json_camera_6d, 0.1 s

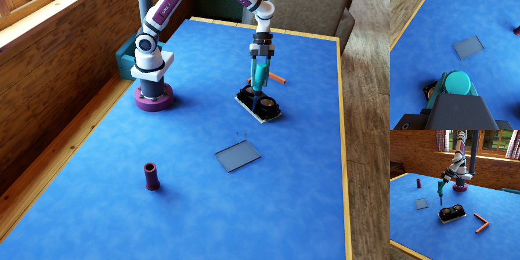R 235 -171 1050, -3 97 25, -100 -3 1, 33. Camera 814, 0 -71 -71
{"arm": {"position": [0.235, -0.171, 1.050], "rotation": [-0.020, 0.251, -0.968, -0.999, -0.031, 0.012], "gripper": 0.033}}

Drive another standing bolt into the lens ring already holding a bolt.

{"arm": {"position": [0.246, -0.203, 1.062], "rotation": [-0.208, 0.231, -0.950, -0.969, -0.183, 0.167], "gripper": 0.000}}
